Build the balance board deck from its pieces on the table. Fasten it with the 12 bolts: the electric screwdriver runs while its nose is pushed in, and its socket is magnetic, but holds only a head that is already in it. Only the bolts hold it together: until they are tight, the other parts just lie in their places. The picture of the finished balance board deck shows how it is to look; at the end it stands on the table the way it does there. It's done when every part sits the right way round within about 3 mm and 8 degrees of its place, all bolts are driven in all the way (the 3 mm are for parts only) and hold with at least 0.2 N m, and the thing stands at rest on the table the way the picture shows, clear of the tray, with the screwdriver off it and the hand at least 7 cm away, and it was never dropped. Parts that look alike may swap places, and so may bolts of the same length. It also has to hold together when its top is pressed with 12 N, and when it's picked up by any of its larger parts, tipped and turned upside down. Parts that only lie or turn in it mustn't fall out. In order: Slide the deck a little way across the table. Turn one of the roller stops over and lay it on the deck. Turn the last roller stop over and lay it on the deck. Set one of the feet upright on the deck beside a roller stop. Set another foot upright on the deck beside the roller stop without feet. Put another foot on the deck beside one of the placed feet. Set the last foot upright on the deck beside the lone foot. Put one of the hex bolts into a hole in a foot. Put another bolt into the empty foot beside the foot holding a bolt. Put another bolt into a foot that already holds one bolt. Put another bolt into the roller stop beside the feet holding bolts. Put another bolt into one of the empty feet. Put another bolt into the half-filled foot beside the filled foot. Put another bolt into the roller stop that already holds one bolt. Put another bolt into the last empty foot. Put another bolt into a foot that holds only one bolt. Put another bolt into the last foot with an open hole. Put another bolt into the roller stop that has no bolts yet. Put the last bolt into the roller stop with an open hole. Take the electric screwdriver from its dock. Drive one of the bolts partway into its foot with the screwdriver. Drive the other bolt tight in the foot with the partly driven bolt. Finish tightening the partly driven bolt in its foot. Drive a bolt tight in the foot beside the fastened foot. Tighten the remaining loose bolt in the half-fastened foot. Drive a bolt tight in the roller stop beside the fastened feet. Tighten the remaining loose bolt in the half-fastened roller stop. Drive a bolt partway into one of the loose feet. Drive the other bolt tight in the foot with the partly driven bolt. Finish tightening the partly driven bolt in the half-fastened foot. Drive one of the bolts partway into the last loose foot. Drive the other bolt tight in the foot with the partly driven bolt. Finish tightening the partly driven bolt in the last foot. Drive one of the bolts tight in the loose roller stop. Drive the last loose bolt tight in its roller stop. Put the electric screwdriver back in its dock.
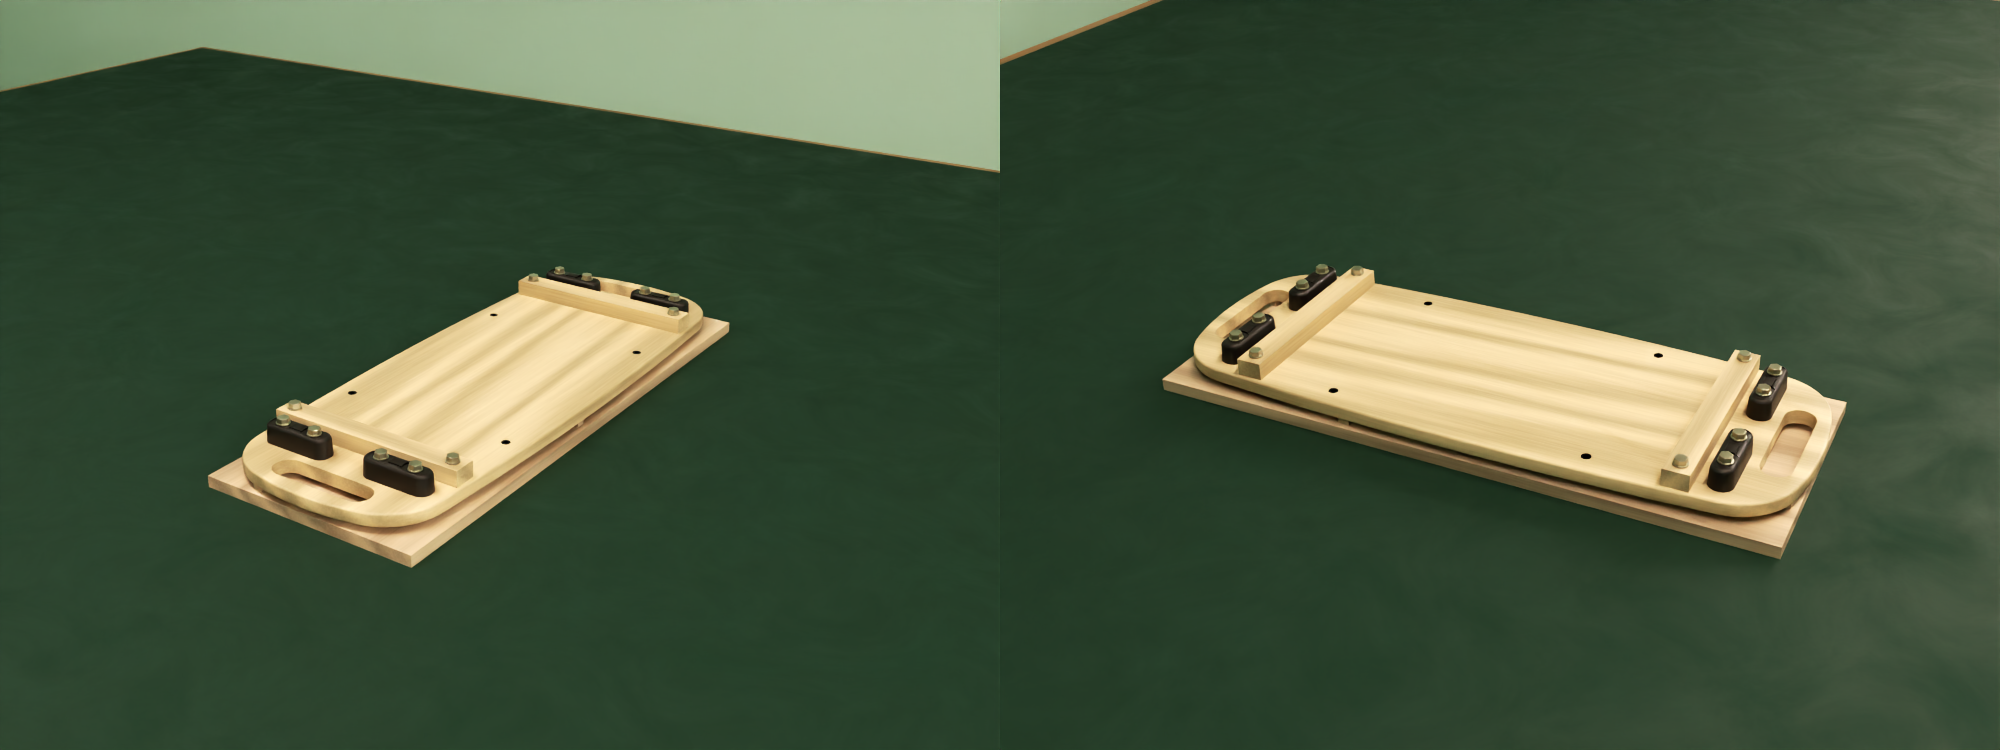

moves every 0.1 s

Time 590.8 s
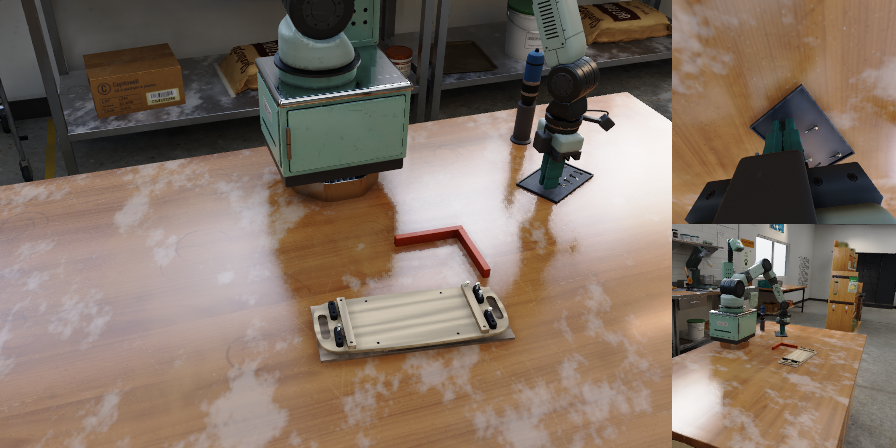C537 R612691544499600500475500597006e578563571

R501506502
R500503500
R501501500
hold
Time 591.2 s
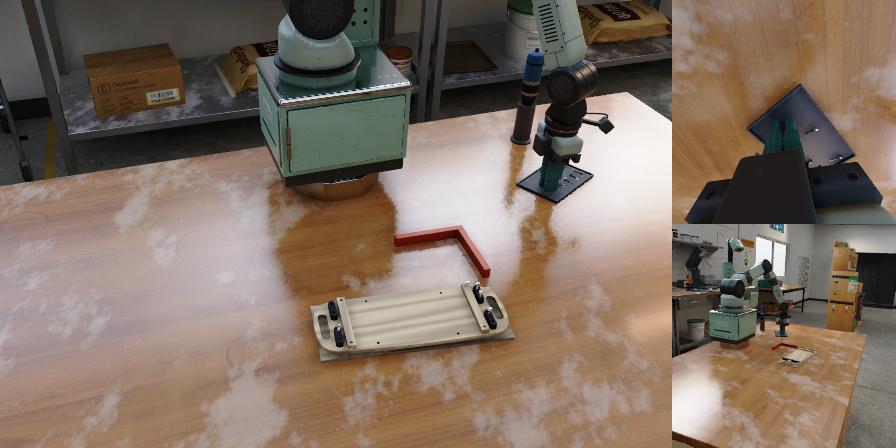C537 R613692544499600500475500597006e579564570

R500500500
hold
hold
hold
R500501500
hold
R500501500
R500501500
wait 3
R500502500
hold
